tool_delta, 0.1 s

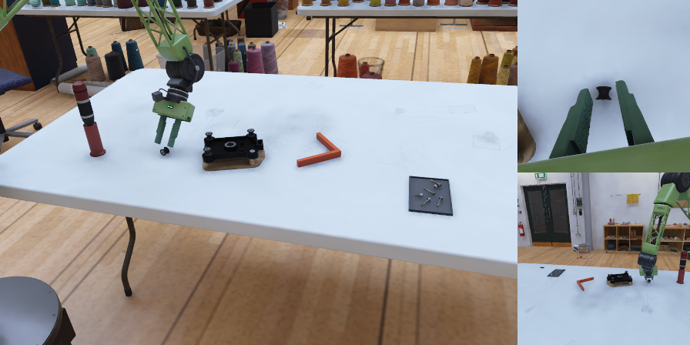R -324 622 1202, -31 78 -54, -93 -13 35, 32. Base. Camera 653, -3 52 85, 100 7 0

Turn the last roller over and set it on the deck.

R500500501497507516500 B500500500
